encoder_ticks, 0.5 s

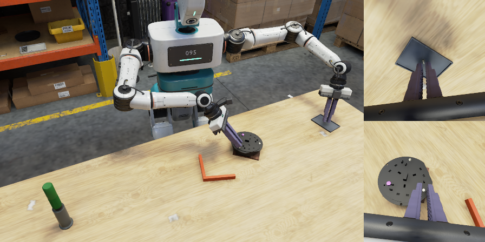R joints 84 16 -95 103 -121 50 -144, 466 136 70, 32 57 -76, 88 -48 2, 12. L joints 64 97 -80 76 -68 64 126, 367 644 26, 28 -14 -95, 45 89 0, 8. Torso joints 270. Base. Camera 1249 -288 927, -74 17 -65, 22 98 0
2998,2229,963,3222,669,2613,405,12,2781,3155,1132,2911,1274,2779,3484,8,270,0,0,2048

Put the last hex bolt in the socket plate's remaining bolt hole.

3009,2245,969,3245,679,2622,407,12,2773,3143,1124,2903,1280,2763,3476,0,270,0,0,2048
